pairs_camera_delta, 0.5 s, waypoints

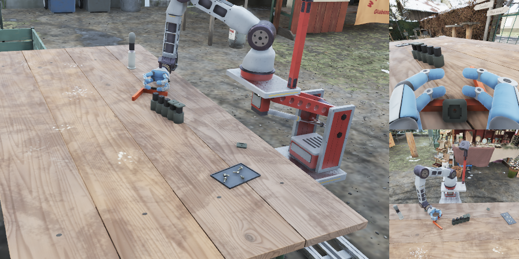R -197 -206 2073, -25 56 -79, -97 -17 18, 30, tips 18 -24 131, 18 22 131, -18 22 131, -18 -24 131. Base. Camera 1544, 7 -90 -44

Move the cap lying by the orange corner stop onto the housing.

position x=+3 y=-5 z=+11 grip=-16 thumb thumb_x=+0 thumb_y=+6 thumb_z=-2 index index_x=+0 index_y=-14 index_z=-3 middle middle_x=+0 middle_y=-14 middle_z=-3 ring ring_x=+0 ring_y=+14 ring_z=-3 | base forward=+0 left=+0 turn_left=+0.0
